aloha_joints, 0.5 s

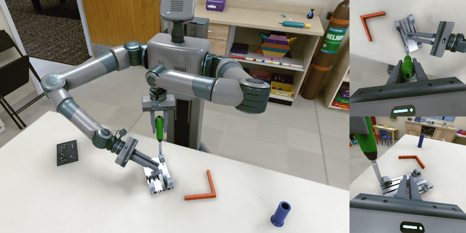R joints 86 34 -112 107 -30 19 -79, 524 69 61, -10 88 -45, 99 12 -1, 9. L joints 107 25 -91 126 -74 86 -55, 431 55 195, 0 0 -100, 43 -90 0, 36. Torso joints 595. Base. Camera 1135 379 889, -73 -27 -63, -35 94 1
[1.872, 0.440, -1.586, 2.196, -1.288, 1.501, -0.954, 0.28, 1.502, 0.587, -1.954, 1.867, -0.530, 0.338, -1.379, 0.07, 0.595, 0.000, 0.000, 0.000]

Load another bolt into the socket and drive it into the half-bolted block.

[1.879, 0.441, -1.578, 2.189, -1.276, 1.507, -0.960, 0.21, 1.504, 0.581, -1.964, 1.863, -0.533, 0.336, -1.375, 0.08, 0.594, 0.000, 0.000, 0.000]
